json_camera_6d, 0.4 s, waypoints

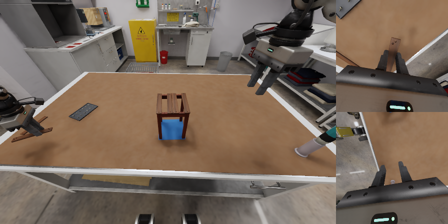R 280 -79 355, 0 71 70, -5 -70 71, 36. L -596 88 516, 0 72 69, 43 63 -65, 22. Base. Head 0 44. Camera 525, 0 -72 -70
{"right": {"position": [0.280, -0.079, 0.355], "rotation": [-0.999, 0.036, -0.036, -0.051, -0.699, 0.713], "gripper": 0.036}, "left": {"position": [-0.596, 0.088, 0.516], "rotation": [0.902, -0.300, 0.310, 0.431, 0.626, -0.649], "gripper": 0.022}, "base": [0.000, 0.000, 0.000], "head": [-0.001, 0.770]}

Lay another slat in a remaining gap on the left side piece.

{"right": {"position": [0.294, -0.072, 0.348], "rotation": [-1.000, 0.015, -0.013, -0.020, -0.700, 0.714], "gripper": 0.036}, "left": {"position": [-0.581, 0.074, 0.530], "rotation": [0.915, -0.282, 0.290, 0.404, 0.635, -0.659], "gripper": 0.019}, "base": [0.000, 0.000, 0.000], "head": [-0.001, 0.769]}
